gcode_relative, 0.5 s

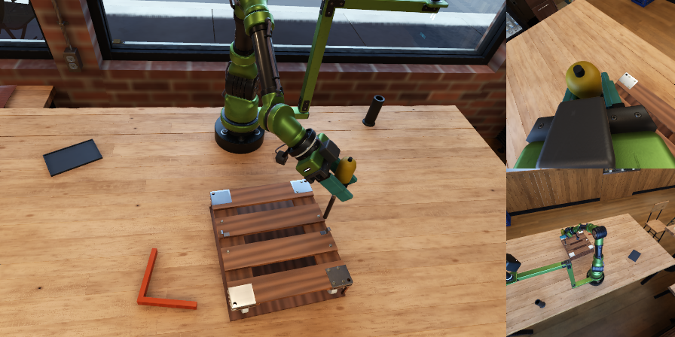R 420 183 236, 40 72 -56, 87 -49 0, 40. Camera 837 -120 778, -66 14 -74, 12 99 8

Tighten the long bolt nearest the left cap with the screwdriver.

G91 G1 X-17.0 Y-2.9 Z-11.8 A0.0 B0.4 C-1.0 S23.7
